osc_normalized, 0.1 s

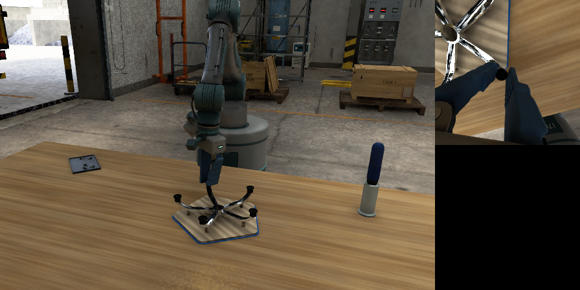R 620 91 823, -2 -5 -100, -58 -81 5, 21. Base. Camera 1503 407 1265, -90 -28 -34, -31 95 1

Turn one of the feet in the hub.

[-0.002, 0.002, 0.000, -0.006, 0.020, -0.087, 1.00, 0.000, 0.000, 0.000]
